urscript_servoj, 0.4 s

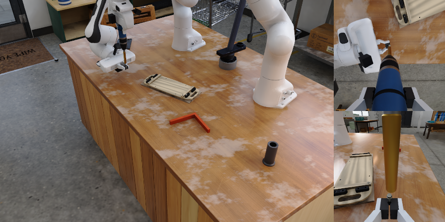R joints -12 41 12 116 72 81 25, 563 -170 97, -17 98 -13, 99 17 0, 2. L joints 49 35 -4 72 3 74 45, 563 -162 306, -1 1 -100, 0 100 1, 37. Camera 1173 1180 917, -43 -67 -60, -84 55 -2
servoj([-0.2063, 0.7193, 0.2048, 2.0159, 1.2522, 1.4188, 0.4421]) # right
rq_move(249) # right
servoj([0.8502, 0.6055, -0.0675, 1.2591, 0.0511, 1.2887, 0.7785]) # left
rq_move(138) # left

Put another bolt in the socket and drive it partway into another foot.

rq_move(255) # right
servoj([0.8523, 0.6047, -0.0659, 1.2915, 0.0505, 1.2576, 0.7810]) # left
rq_move(255) # left
